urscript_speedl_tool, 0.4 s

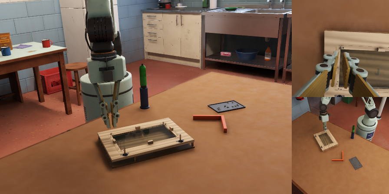R -156 476 1038, 1 100 -4, 96 0 27, 10. Base. Camera 574, -2 35 94, 100 5 0

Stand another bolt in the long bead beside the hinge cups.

speedl(in_tool([0.036, 0.150, -0.005, 0.02, -0.02, 0.15]), a=5)
rq_move(244)
set_base([0.000, 0.000, 0.000])
